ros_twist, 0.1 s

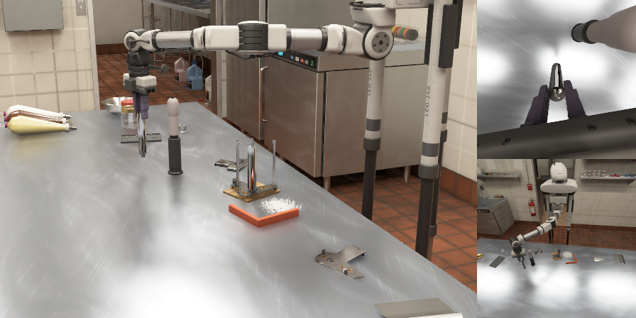R 872 -267 185, 0 0 -100, -38 92 0, 24. Base. Camera 1271 1648 648, -33 -89 -30, -94 35 -1

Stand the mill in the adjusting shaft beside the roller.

twist: {linear: {x: -0.093, y: 0.166, z: 0.024}, angular: {x: 0.00, y: 0.00, z: 0.00}}
gripper: {position: 0.014}
cmd_vel: {linear: {x: 0.000, y: 0.000}, angular: {z: 0.00}}
